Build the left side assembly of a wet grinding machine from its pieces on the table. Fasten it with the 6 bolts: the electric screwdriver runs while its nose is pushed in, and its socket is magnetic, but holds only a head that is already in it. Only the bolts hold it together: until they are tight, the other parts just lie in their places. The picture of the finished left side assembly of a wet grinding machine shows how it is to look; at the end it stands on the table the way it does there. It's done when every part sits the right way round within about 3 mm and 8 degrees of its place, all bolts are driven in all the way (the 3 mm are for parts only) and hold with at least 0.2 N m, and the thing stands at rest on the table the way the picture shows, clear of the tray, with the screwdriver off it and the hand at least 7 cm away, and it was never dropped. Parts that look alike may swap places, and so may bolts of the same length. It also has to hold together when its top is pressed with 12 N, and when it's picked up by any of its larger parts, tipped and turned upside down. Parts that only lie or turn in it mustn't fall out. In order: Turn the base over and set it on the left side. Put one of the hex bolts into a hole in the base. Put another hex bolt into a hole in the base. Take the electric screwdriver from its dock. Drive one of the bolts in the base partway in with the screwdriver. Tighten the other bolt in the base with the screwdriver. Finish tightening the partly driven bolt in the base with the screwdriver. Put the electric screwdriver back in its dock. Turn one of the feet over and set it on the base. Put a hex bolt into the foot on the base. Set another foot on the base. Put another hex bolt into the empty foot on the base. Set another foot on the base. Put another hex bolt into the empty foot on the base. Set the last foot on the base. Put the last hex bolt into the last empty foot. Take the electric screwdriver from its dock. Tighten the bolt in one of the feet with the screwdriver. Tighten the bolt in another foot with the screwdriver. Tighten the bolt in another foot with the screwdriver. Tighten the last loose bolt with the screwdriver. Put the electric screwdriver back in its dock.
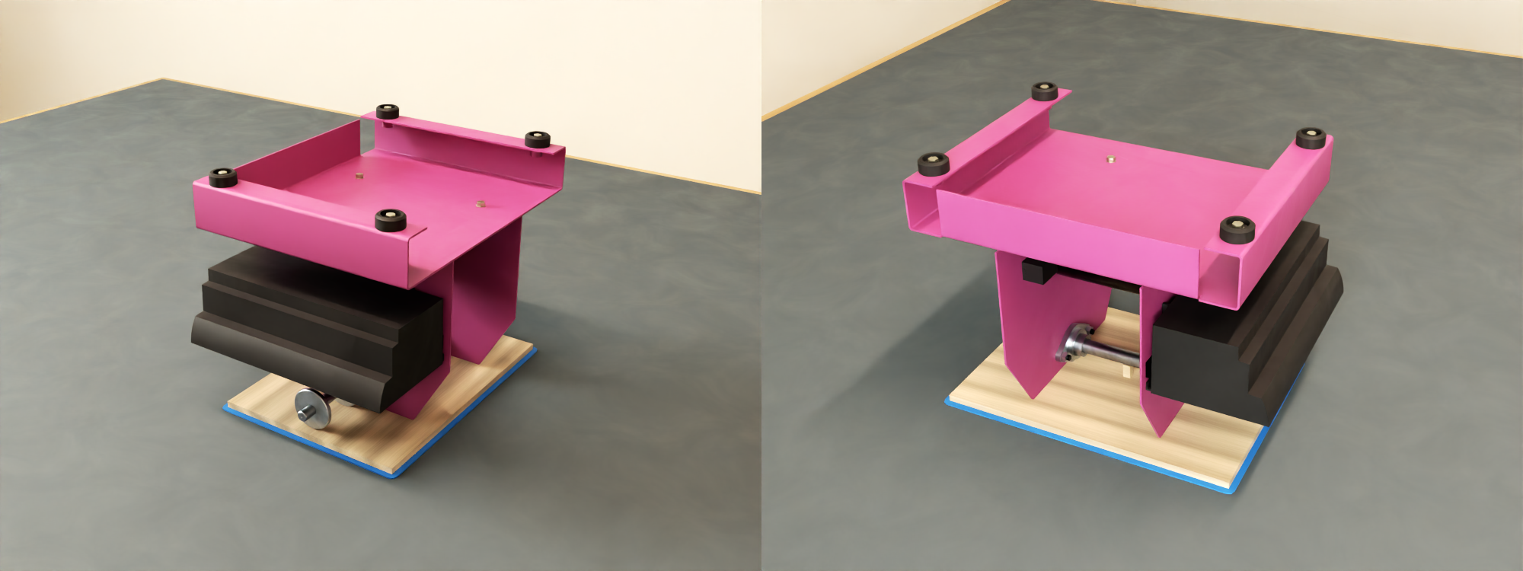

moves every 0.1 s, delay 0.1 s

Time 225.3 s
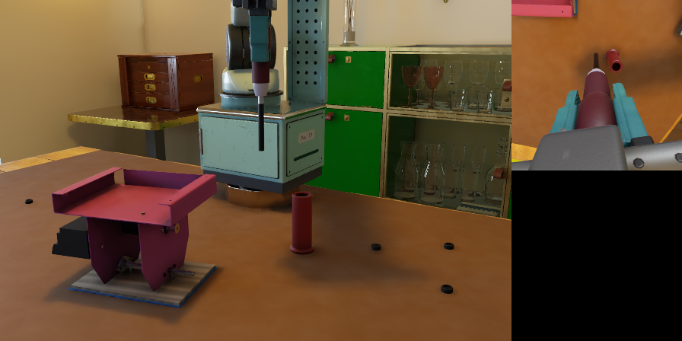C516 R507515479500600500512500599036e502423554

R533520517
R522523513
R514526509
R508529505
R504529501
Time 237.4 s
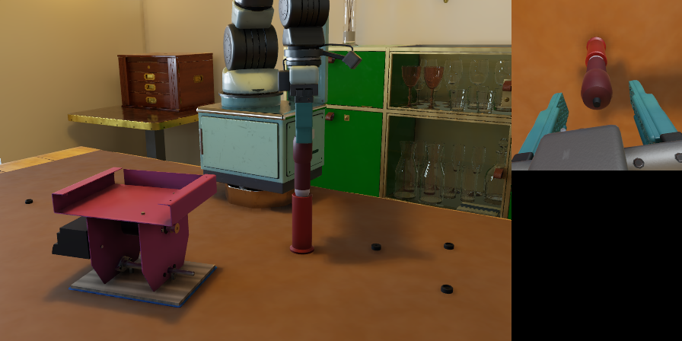C516 R524549487502600499504500600070e508429539

R512478499502470492500
R518482499503469492500
R521487500504470492476
R520493501504470493500
R519497501505470493500
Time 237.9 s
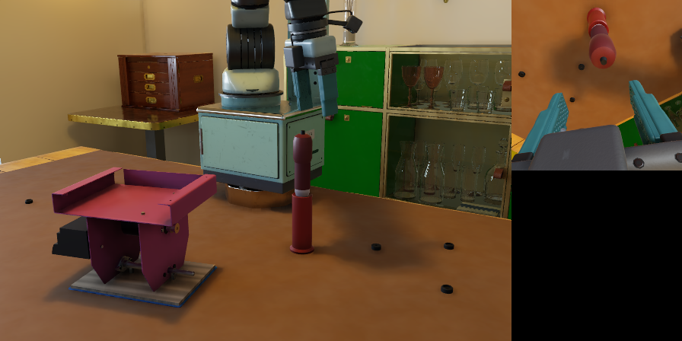C516 R531538487514599509449500586070e503428541

R517504502506470494500
R515510502507470494500
R514514503507469495500
R513515503507469496500
R512516503508469497500
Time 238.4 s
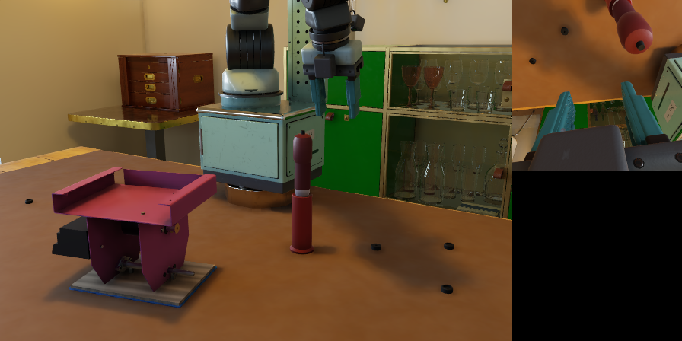C516 R540541488514595529410500544047e503435528

R511516503508470499500
R510516503508471500500
R509517502508471500500
R508518502508470501500
R506518502508469502500
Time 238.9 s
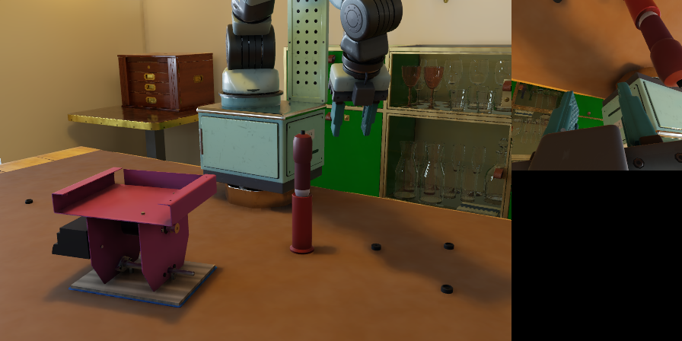C516 R546549489494588546401500488046e509448513

R505518502508469503500
R505518502507470504500
R504519501506470505500
R503519500506469506500
R502520499506469507500
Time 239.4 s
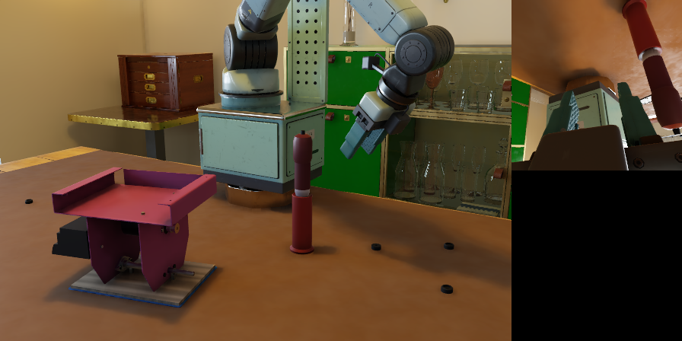C516 R549559490461580545424500435046e523462505

R502520497504470507500
R503520496504469507500
R504519495503469508500
R504519495502470508500
R504520496501470508500e525516507
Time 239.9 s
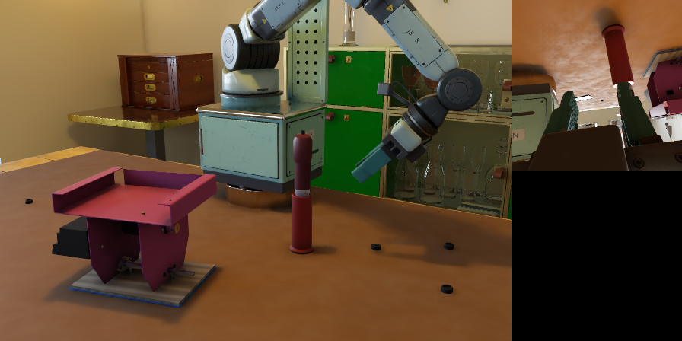C516 R550570489430569520473500404046e539473505

R504521495500469508500
R505522495499469508500
R506522496498469508500
R507523496497469507500
R508523495496470507500
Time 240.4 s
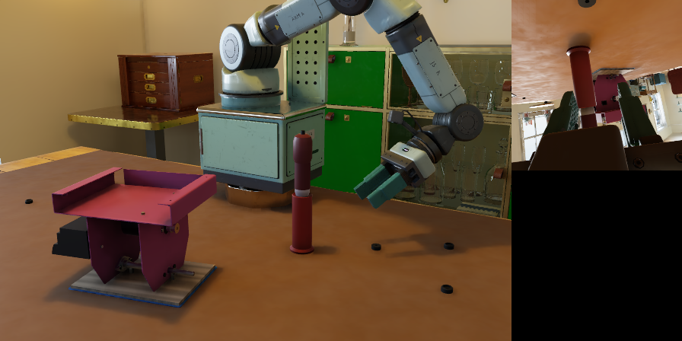C516 R553582486422557475530500405046e553482510

R509524496496470507500
R510525497495471506500e523521514
R509523497495475505500
R506520498497483503500
R502517499498492501500
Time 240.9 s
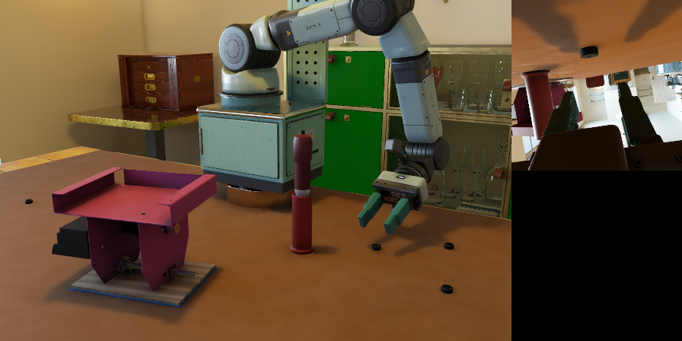C516 R558595484441544433575500434046e566492518

R500511500499497500500
R500505499
hold
R500500500
hold
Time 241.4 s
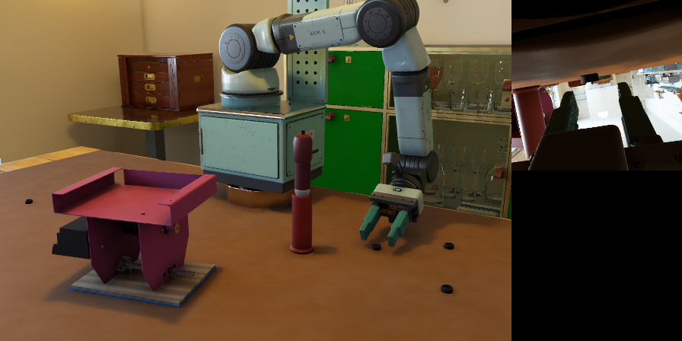C516 R559600484446542427580500440046e568497520

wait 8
R500501502
R500503503500500500486
R500504504
R500504503
R500504501
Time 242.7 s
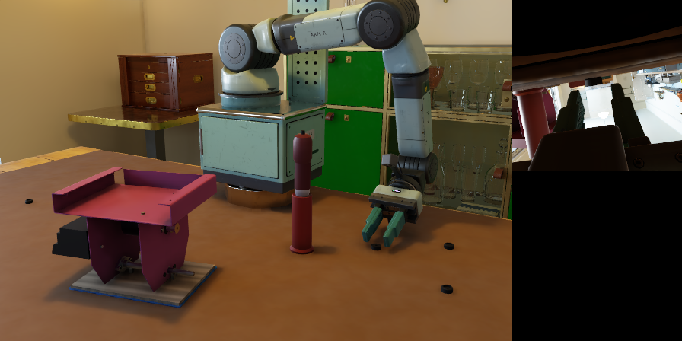C516 R558601485446542427580500440033e569498520

R500504500
R500503500
R500503500
R500503500
R500503500
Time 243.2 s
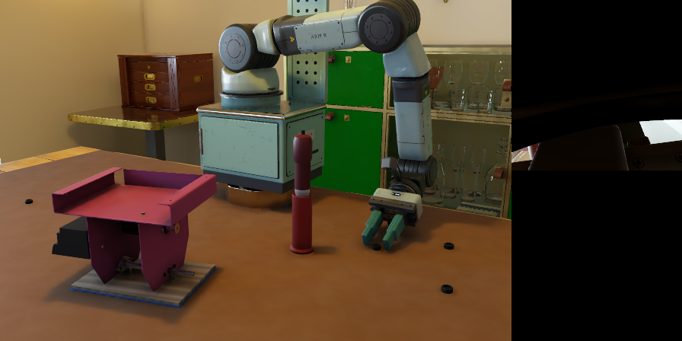C516 R558603485446542427580500440032e569500520

R500502500
R500500500
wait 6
R500500500500500500480
hold
hold
hold
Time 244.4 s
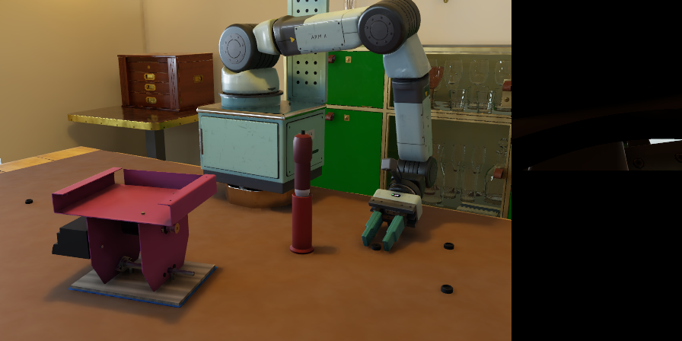C516 R558603485446542427580500440032e569500520

R500500500
hold
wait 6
R500500500501500499500
R500498499503500498500
R499496499506500496500
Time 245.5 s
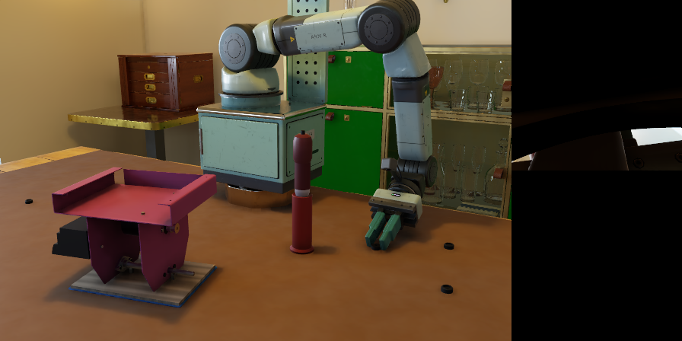C516 R559603485446543428580500440018e569500520

R498498498512500491500
R498500498518500486500
R499500498521501484500
R500499498522500483500
R499500499522500483500
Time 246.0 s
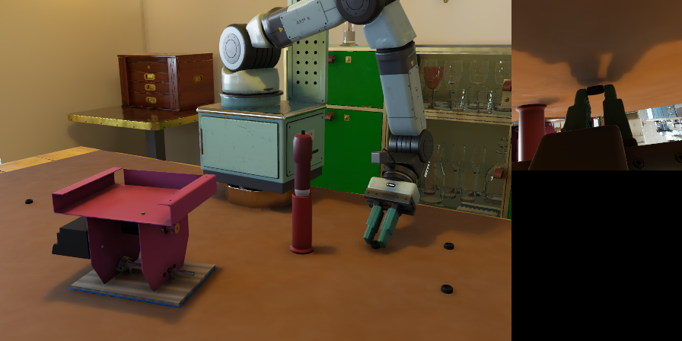C516 R558603484457569442580500440018e556485511

R498500499522500483500
R499501499522500483500
R500502499523500483500
R500503500523500483500e440503477
R500503501522500483500
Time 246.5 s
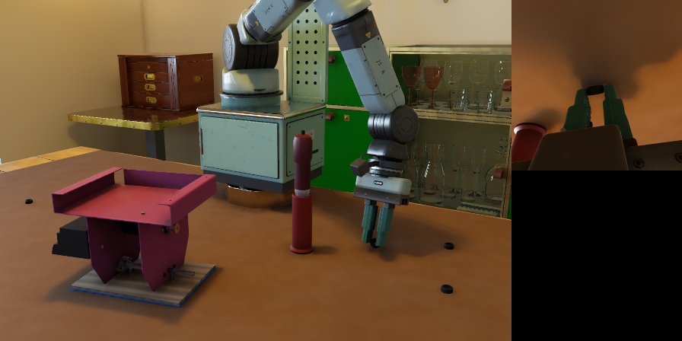C516 R557603484486597482580501440018e529474500

R500503501522500483500
R500503500521500484500
R501503499519501485500
R502503500515501488500
R500504500509500493500
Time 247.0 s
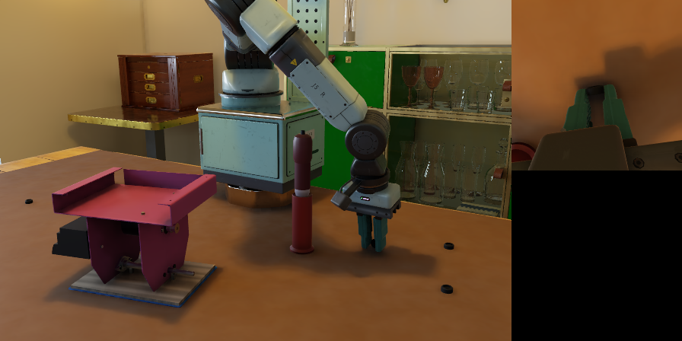C516 R558604484514597519580500440018e495488489

R499505500
R500503501501500499500
hold
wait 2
R500502501500500501515
R500502501500500501508
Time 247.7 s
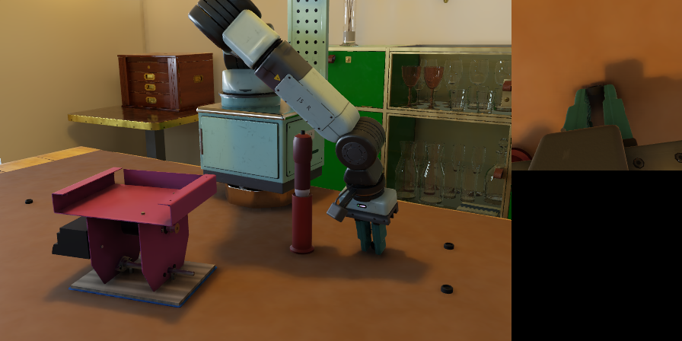C516 R558605484519595525580500440018e489495488

hold
R500501500
hold
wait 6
R500501500498500502500
R499502499492500506500
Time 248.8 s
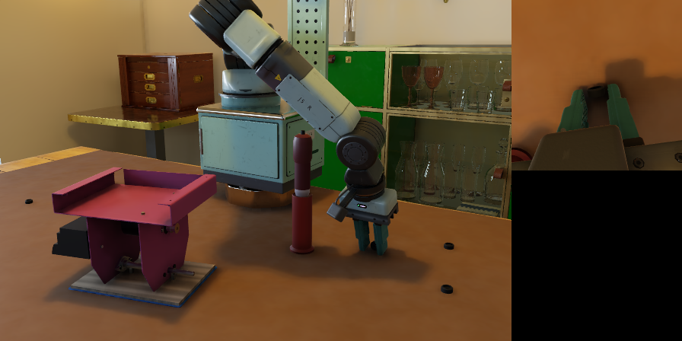C516 R558605484518595525580500440026e489495488

R498502498486500511500e539470505
R497501496481500515500
R497500497479500516500
R499498499478500517500e575471524
R500497501478500517500
